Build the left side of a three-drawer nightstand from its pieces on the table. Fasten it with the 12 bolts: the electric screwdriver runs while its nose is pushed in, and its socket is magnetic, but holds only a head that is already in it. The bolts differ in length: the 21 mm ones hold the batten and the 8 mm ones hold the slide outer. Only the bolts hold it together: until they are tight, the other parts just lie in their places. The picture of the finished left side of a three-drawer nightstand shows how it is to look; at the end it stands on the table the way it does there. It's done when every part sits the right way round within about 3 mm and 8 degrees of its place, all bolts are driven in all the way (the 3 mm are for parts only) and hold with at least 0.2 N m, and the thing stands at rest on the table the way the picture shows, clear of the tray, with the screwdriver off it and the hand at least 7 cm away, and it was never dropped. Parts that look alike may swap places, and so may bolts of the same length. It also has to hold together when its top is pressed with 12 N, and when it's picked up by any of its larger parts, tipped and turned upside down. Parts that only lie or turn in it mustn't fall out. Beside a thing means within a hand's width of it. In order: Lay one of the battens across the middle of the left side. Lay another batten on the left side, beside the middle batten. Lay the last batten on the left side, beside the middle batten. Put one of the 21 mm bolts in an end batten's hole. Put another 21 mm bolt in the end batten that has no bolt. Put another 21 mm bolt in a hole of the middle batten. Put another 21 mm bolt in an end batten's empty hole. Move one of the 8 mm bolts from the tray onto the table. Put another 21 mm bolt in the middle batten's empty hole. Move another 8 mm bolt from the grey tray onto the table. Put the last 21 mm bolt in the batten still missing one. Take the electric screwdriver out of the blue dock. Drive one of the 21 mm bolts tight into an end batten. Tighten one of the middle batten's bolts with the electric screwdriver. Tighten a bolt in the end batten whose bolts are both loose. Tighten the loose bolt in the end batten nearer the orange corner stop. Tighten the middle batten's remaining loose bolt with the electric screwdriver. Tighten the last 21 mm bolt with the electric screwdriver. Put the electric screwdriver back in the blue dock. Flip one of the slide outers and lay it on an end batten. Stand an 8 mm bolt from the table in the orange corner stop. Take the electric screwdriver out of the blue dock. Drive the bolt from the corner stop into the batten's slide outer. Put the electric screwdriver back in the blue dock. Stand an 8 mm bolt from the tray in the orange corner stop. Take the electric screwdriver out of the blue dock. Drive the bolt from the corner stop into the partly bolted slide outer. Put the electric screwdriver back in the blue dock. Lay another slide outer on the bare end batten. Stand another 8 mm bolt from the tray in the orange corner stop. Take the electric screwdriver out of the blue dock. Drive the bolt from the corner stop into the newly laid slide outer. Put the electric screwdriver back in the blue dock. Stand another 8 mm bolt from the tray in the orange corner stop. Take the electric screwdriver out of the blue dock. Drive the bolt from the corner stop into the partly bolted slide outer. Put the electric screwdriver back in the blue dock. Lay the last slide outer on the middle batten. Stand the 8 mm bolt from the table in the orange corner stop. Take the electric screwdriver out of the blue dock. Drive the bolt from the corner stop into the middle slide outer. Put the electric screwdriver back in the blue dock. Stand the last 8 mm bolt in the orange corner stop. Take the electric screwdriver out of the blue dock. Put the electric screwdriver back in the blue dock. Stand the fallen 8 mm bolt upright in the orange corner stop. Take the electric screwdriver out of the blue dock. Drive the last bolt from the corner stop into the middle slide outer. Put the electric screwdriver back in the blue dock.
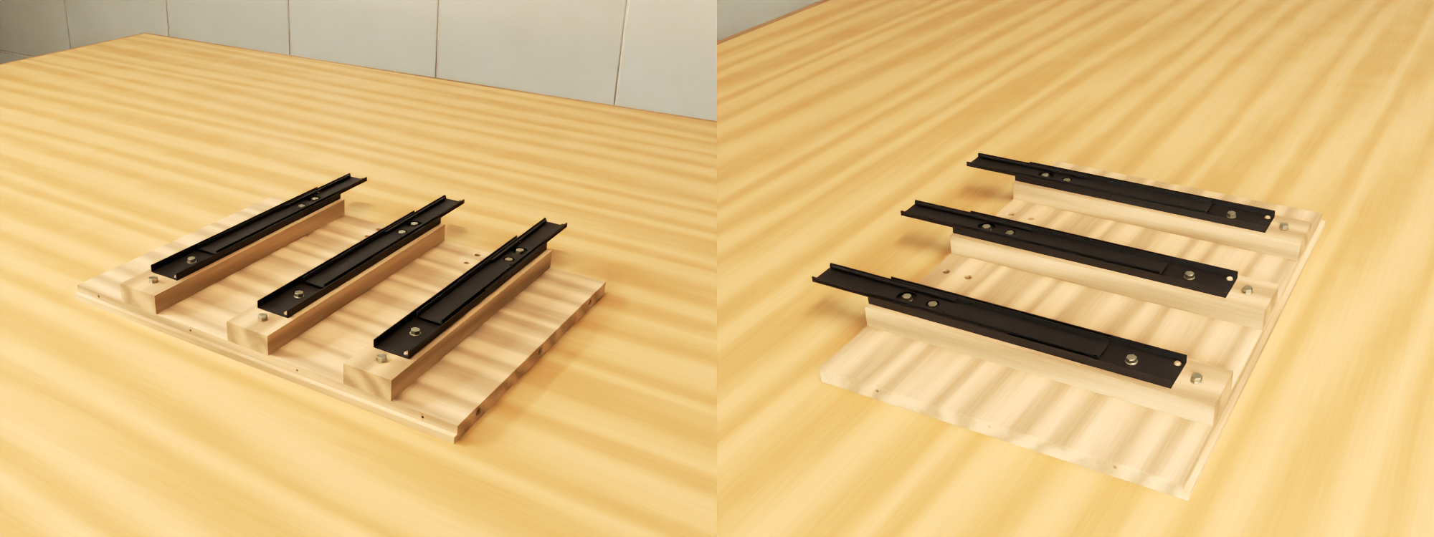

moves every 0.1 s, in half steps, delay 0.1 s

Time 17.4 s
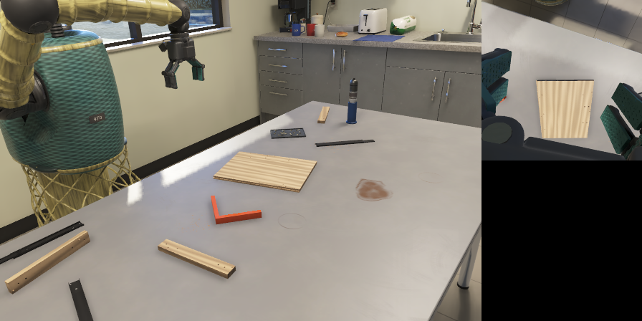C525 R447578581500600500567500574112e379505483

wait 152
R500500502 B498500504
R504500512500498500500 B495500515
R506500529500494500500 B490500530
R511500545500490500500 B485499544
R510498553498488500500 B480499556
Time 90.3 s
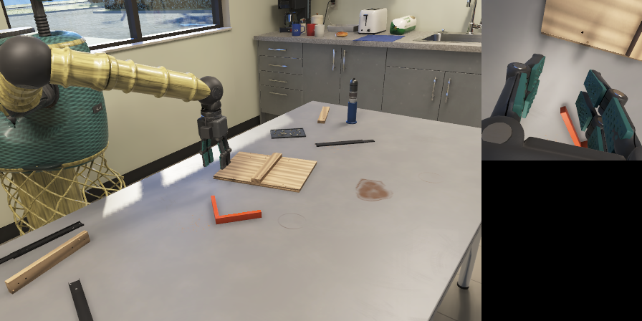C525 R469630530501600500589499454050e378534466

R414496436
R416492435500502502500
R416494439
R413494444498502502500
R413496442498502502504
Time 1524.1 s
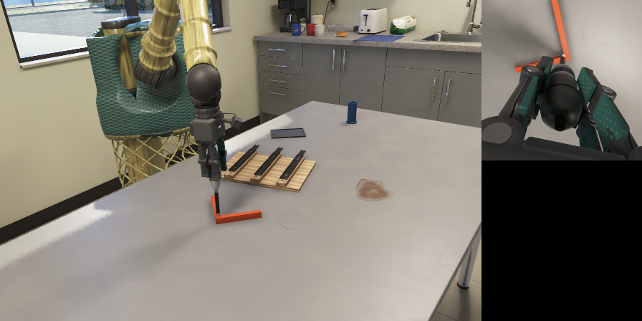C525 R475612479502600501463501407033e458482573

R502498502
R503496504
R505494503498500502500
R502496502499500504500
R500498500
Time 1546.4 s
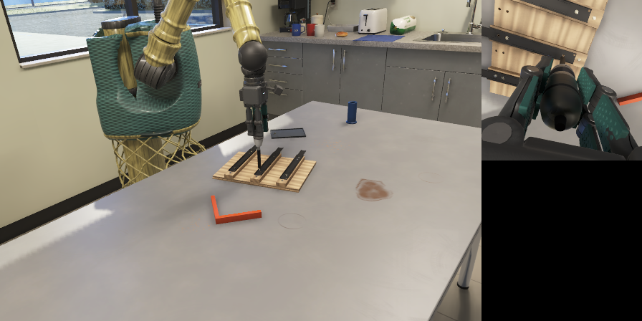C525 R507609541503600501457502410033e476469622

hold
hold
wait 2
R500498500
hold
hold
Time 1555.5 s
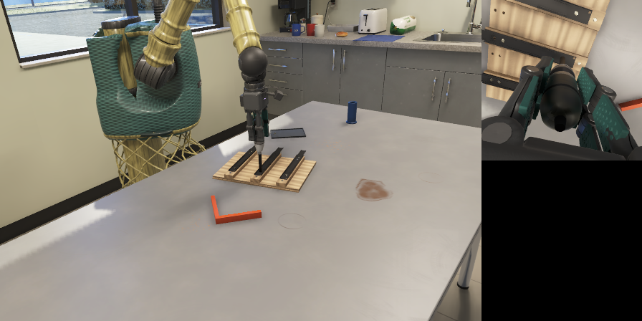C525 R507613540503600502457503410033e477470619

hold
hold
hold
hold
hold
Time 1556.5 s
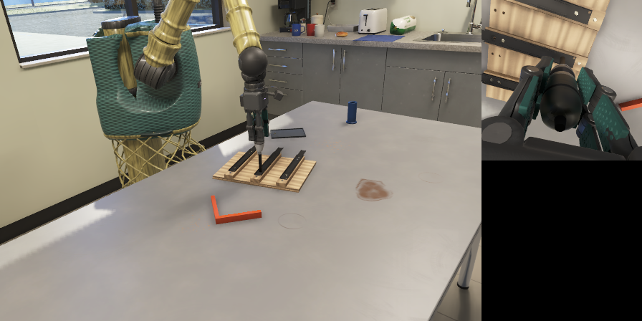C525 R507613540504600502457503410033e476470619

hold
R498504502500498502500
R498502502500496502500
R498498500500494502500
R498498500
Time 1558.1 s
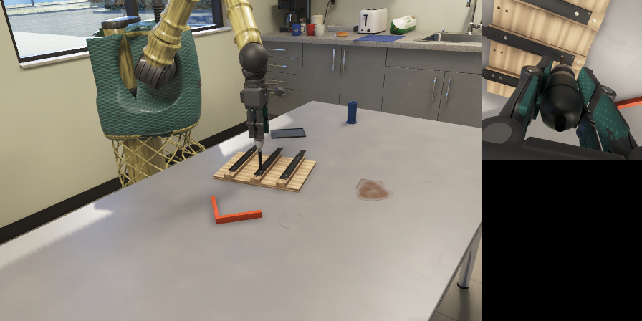C525 R508610540502600502460503409033e476469621

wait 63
R498494500500498498500
R500490502500496498500
R503482506500492500500
R512474512500484502500
R519466519500474500500
R524460529500466500500
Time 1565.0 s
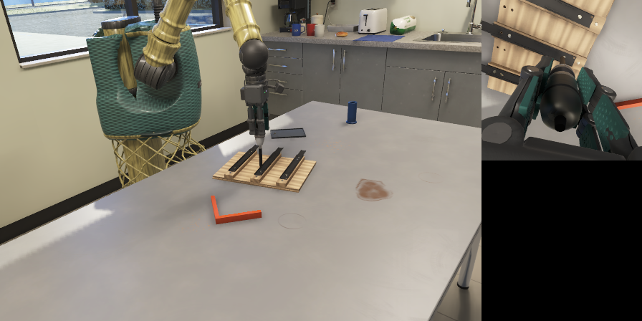C525 R509606542503600502469503405033e473467623

R532454540500456500500
R544452554500444500500
R554454563500438500500e462476520
R558460568500436500500
R563466572502436500500
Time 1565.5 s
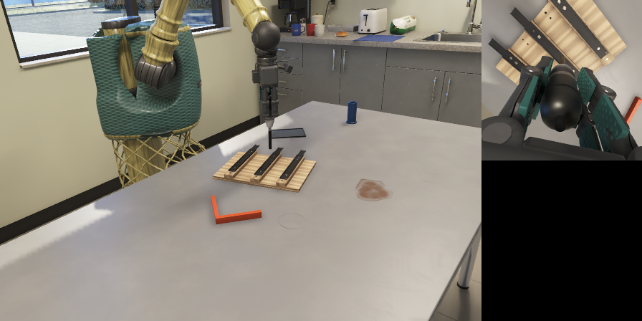C525 R521594555501600502518502402033e464461631

R569470573502434500500
R571476575502434498500
R572484577502438498500
R572488578500438500500
R575486582500436500500e505504493
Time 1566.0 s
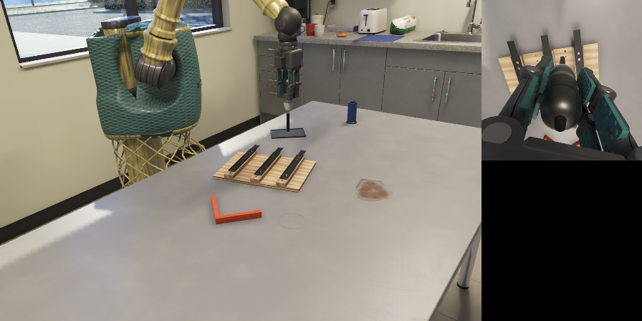C525 R540588576499600503572503430033e463460633

R575484584502438500500
R570484581502440498500
R568488581502438498500
R569492583502438500500
R568494581502440500500
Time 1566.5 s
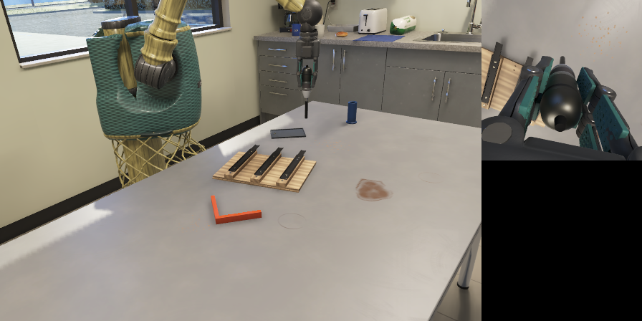C525 R559585599497600502599503484033e467462632

R570496577502440500500
R572496577502438500500
R575498574502438498500
R576498576500438498500e544530485
R572498578500438498500
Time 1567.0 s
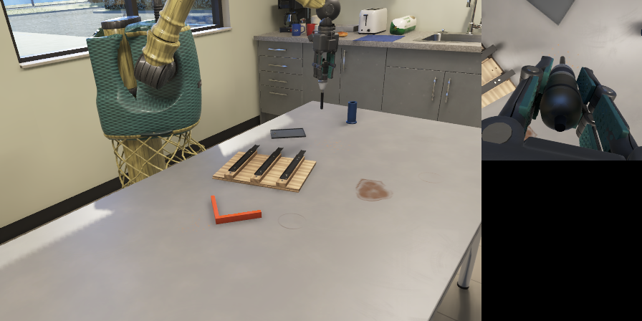C525 R580584620496600501591503542033e478469630

R570498579502438500500
R572498580502436500500
R572502578502436498500
R571506575502434498500
R569510573500434498500
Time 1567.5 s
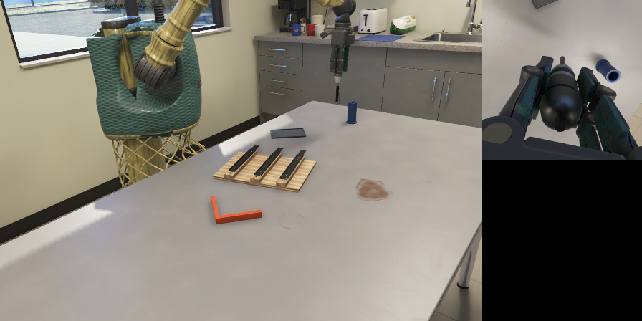C525 R598585639496600499555503583033e490478631

R567516569500434498500
R560516562500436500500
R550514551502442500500
R541510543502450498500
R529508534502460498500
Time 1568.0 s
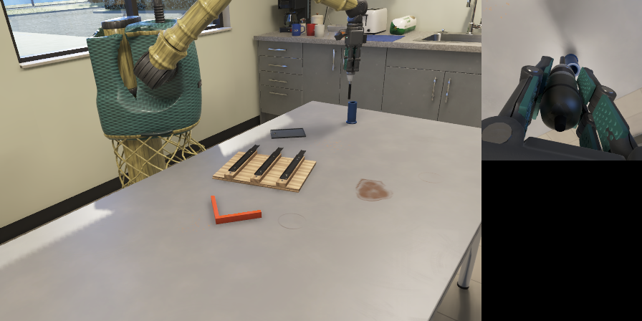C525 R616589658497600497492502600033e507494634

R518504526500468500500
R512502516500478500500
R505502509500488498500
hold
hold
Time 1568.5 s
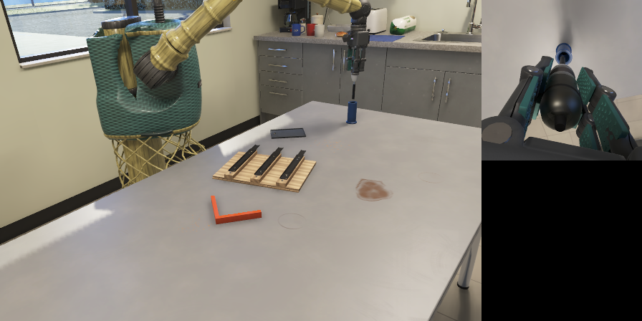C525 R620591663498600497470503595033e510498635

R500496500500500500500
hold
hold
hold
hold
hold
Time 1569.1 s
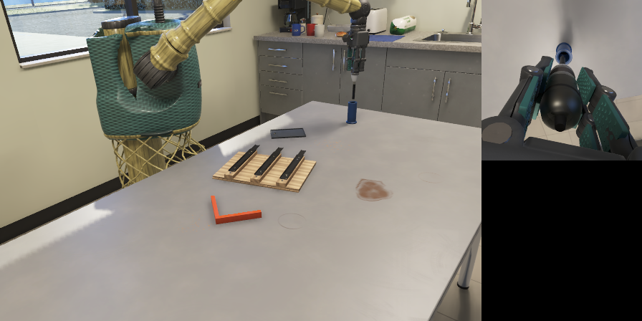C525 R620590663498600497470503595033e510498635

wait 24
R500500502
R500506502
R499520504
R497534505e509514493
R497548505
R498556502
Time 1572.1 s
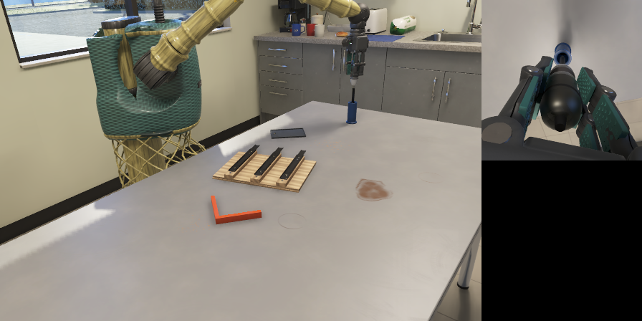C525 R620598664498600496470503595033e512501635

R498558502
R498556502
R498546502
R500532502
R500512500
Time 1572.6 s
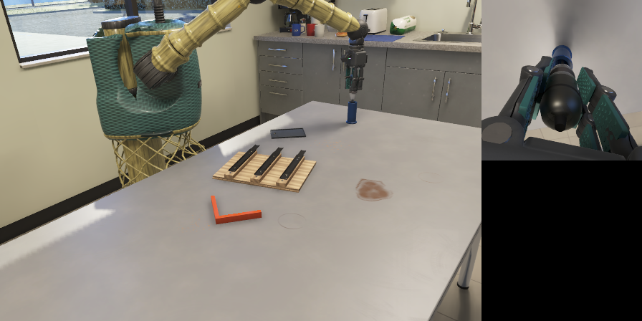C525 R620612665498600497470503595033e515506635

R500502500
hold
hold
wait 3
R500502500
R500504500
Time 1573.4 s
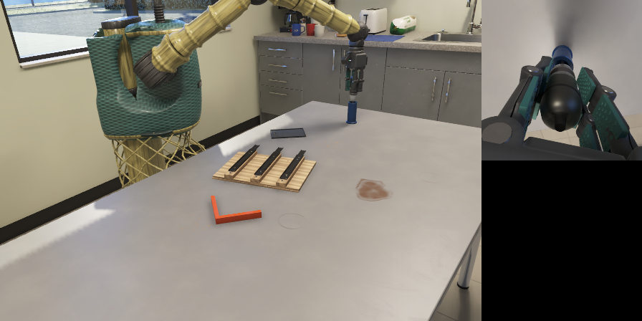C525 R620613665498600497470503595033e516507635

R500506500
R498508500
R498508500
R498508500
R498510502
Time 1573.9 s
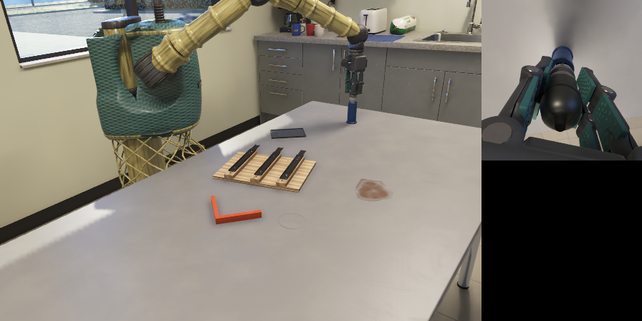C525 R620616664498600496470503595033e516508635

R498510502
R500496502
hold
hold
hold
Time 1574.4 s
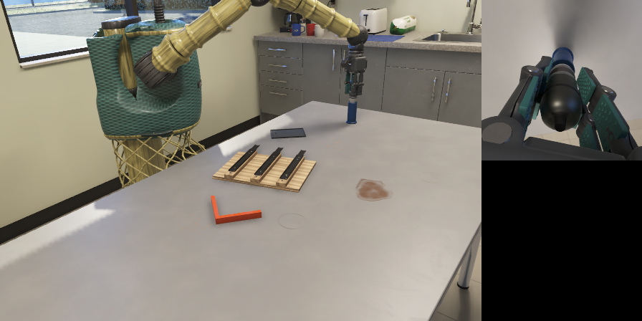C525 R620617664498600496470503595033e516508636

hold
hold
hold
R501498504502500500517
hold
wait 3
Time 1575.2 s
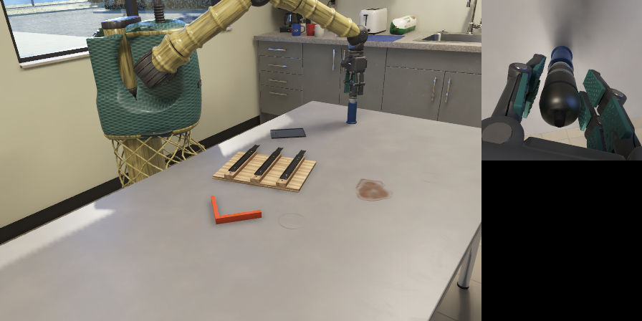C525 R620616665498600497470503595050e516508635

R500494500
R500486500
R498474500
R498462498500500500506
R498444500
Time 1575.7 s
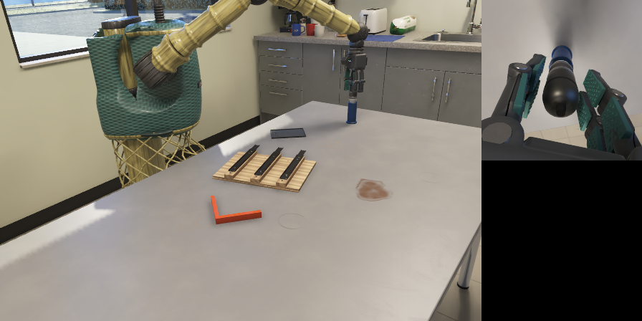C525 R620611664498600497470502595054e515505635

R498428500500500500508
R498426500
R502434500
R504450499
R502468500
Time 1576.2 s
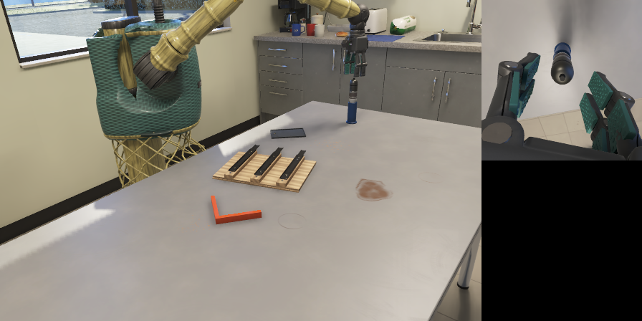C525 R620594664499600497470502595062e511500636

R500484500
R500494500
hold
hold
R500498500
hold
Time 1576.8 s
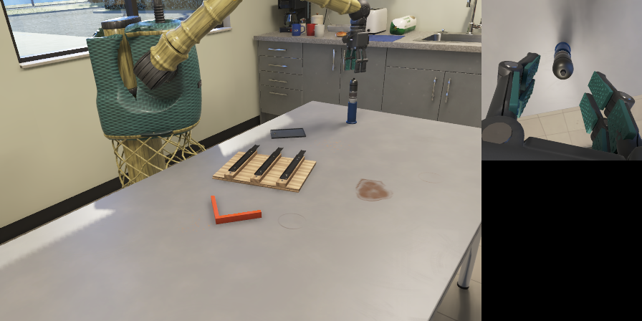C525 R620591664498600497470502595062e510498636

hold
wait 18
R498498500500504500500
R494496501500510500500
R488492500500518500500
R479488497500526500500
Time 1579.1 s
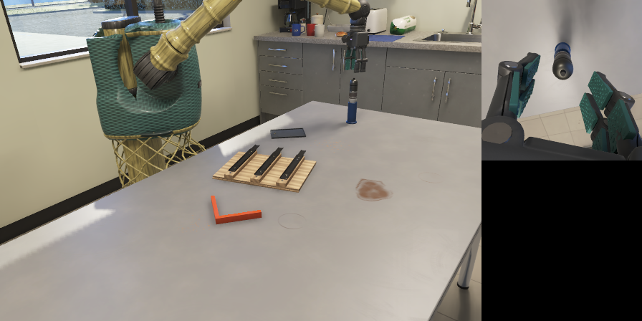C525 R619591664498600497475502597062e509497636

R469488492500536500500e475470497
R460488492500544500481
R452488489500552500500
R444490488500560502476
R435494485502562502500
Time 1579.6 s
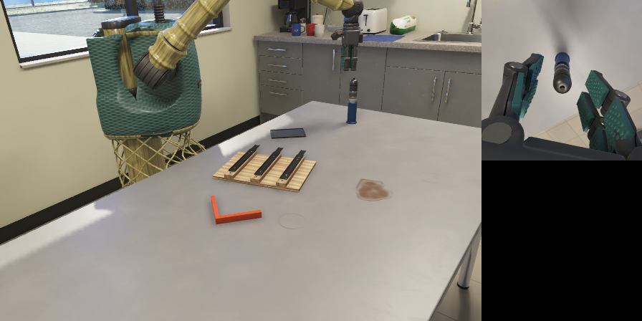C525 R609588662498600498516502599038e499486638

R429498482502562500496
R427500482500562500500
R427502484500562502496
R429506484500564502500
R429508482500564502500e449462528
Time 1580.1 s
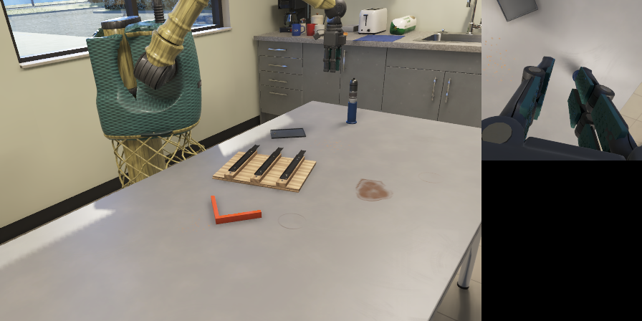C525 R589588657498600501570501572029e484472645

R427512482500562502500
R425518485500562500500
R425526487500562500500
R423532487500562502503
R425536485500562502500
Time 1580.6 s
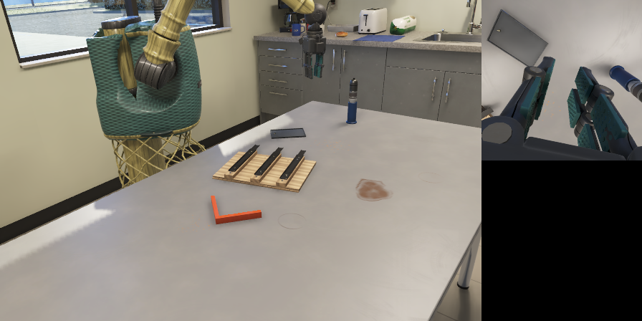C525 R571593653499600502597501524029e473465653

R425542483500564500500
R425550487500562500495
R427556486500560500500e488498528
R435566485500558500500e500502502
R441572482500556500500
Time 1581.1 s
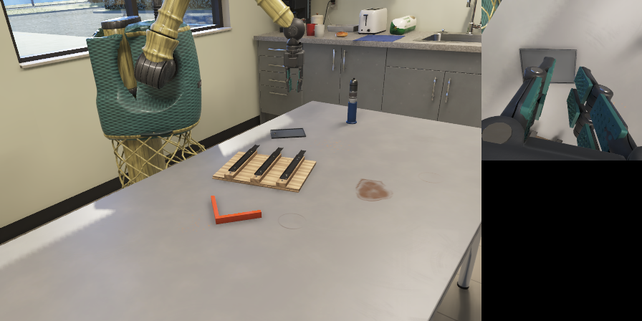C525 R548607648501600503592500460027e467463663

R449580485500550500500
R458586488500546500500e547526503
R466586491500540500500
R475578494500532500500
R484566498498524500500
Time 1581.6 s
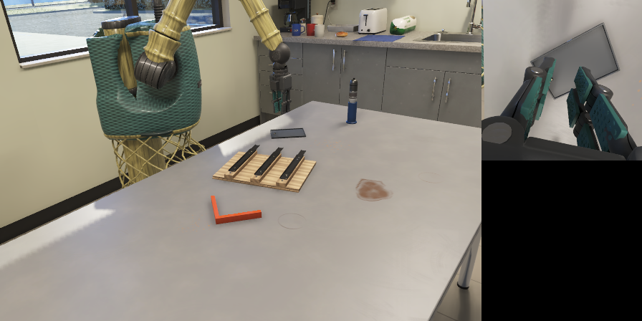C525 R537628645502600503568500426027e476468664

R488554500498518500500
R492542497500512500500
R495530497500508500500
R496516499500504500500
R498504502
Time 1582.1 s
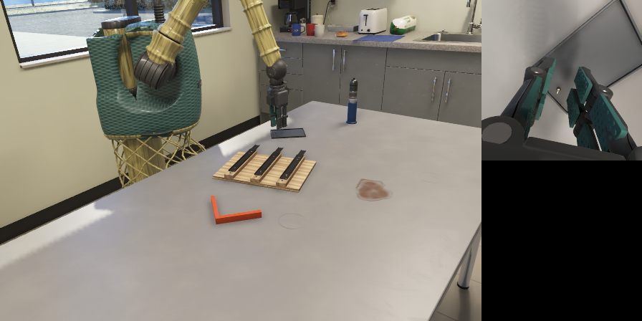C525 R534643644502600502554500416027e487476662

hold
hold
hold
hold
hold
hold
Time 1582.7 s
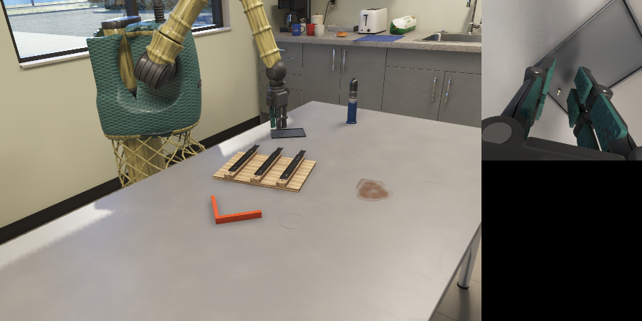C525 R534643644502600502554500416027e487476662

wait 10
R500502500500500500492
R500504500
R502506500500500500486
R502508500
R502512500
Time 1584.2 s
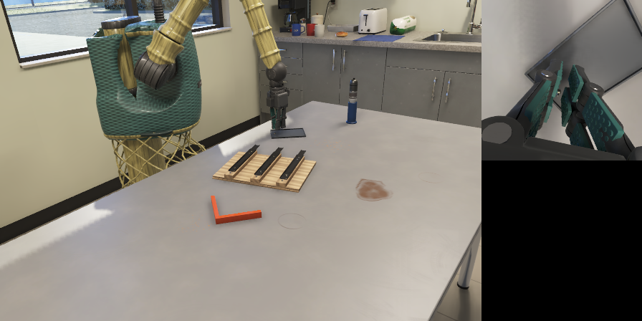C525 R534644644502600502554500416013e488476662

R502512500
R502510498
R500510498
R500508500500500500503
R500508500
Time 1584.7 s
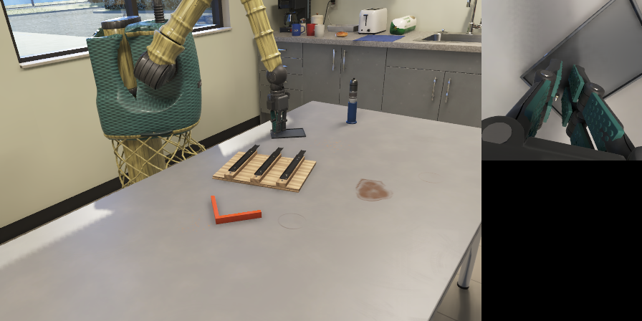C525 R535647643502600502554500416016e491478660

R500506502500500500495
R500504502
R500504500
R500504500
R502504500
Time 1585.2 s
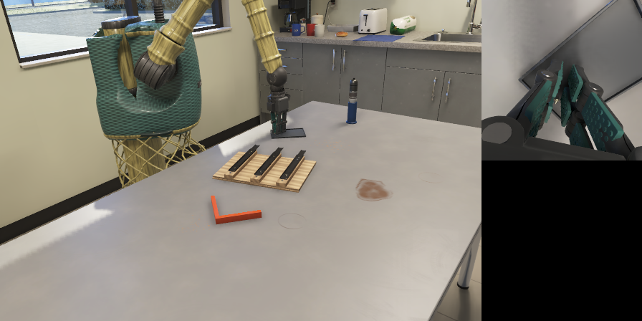C525 R535649644502600502554500416011e492479660

R500500500
hold
hold
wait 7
R500502500500500500495
R500502500500500500495
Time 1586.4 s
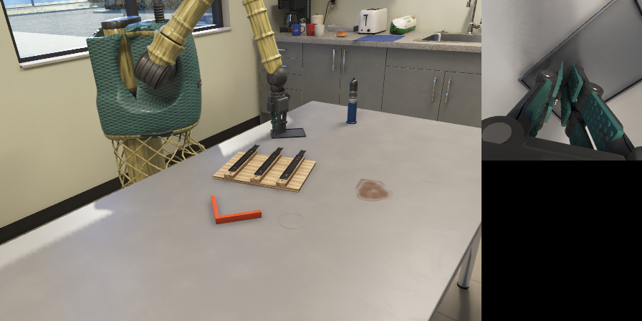C525 R535649643502600502554500416008e492479660

R500502500500500500492
hold
hold
hold
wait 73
R498496500502500498500
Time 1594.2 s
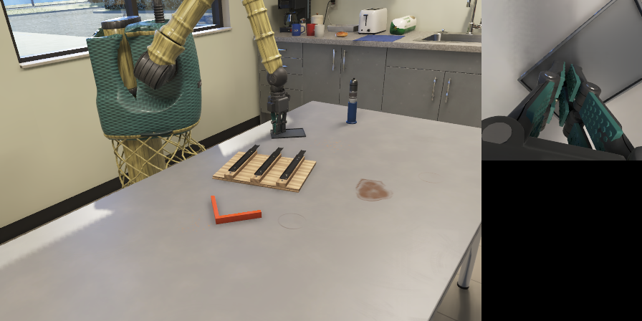C525 R535649643502600502554500416006e492480660

R496490499502496498500
R497480492502490498500
R496474488503484495500
R493472479505476495500
R489470467509466493500
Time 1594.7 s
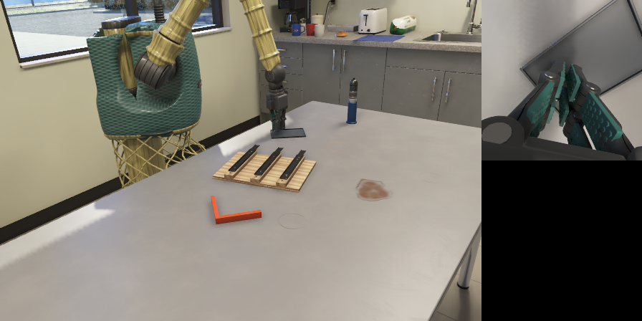C525 R534644642505600505562500422006e489476654

R485472456513456492500
R480472442515450490500
R474474429515444490500e444492348
R470476419517440491500e442500365
R468480416520438495500
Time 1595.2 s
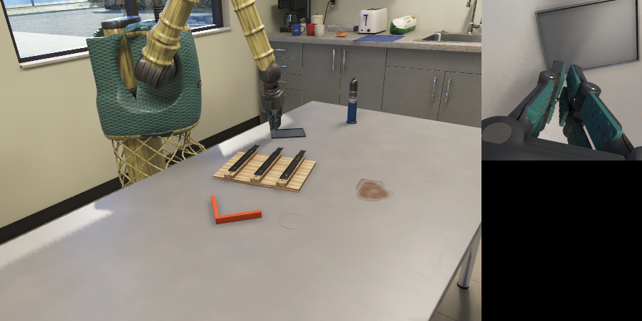C525 R528636624508597523593501464006e473471610

R465486412520438497500
R464490408520440499500
R464492408518438501500
R464494408519438503500
R464494408519438505500
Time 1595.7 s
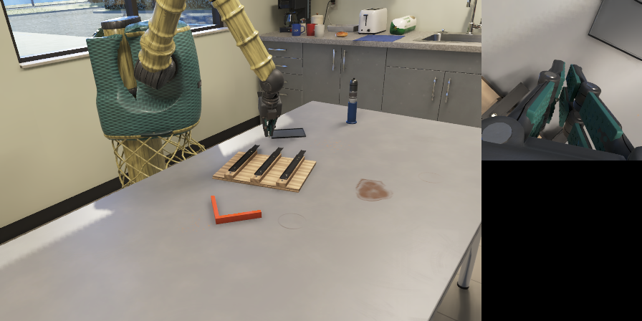C525 R519633601492591540599501517006e460477581

R462494404518438510500
R462494402516438512500
R462494404514440512500
R462494404512440514500e515538467
R461494401510438517500
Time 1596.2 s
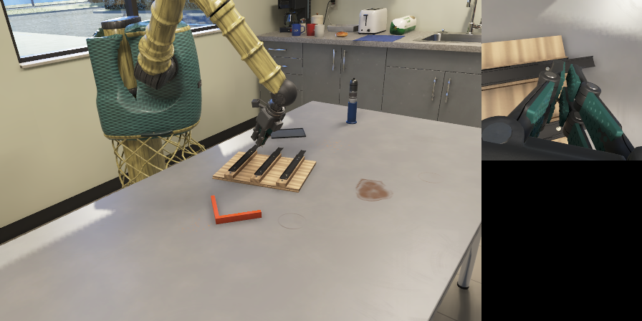C525 R507631572457581541569500572006e456492561

R463494398511438519500
R465494400507438521500e536528495
R466494402505438520500
R466496402503436520500
R464498404501436522500e539512517
